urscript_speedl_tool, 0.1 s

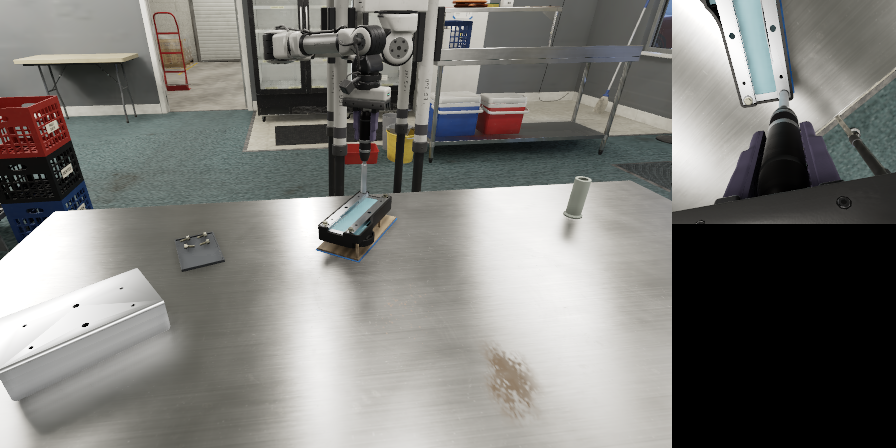R 74 292 1031, 0 100 0, -91 0 42, 31. Base. Camera 520, 0 47 88, 100 1 0

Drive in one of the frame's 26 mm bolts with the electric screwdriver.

speedl(in_tool([-0.003, 0.000, 0.009, 0.00, 0.00, 0.00]), a=5)
rq_move(255)
set_base([0.000, 0.000, 0.00])
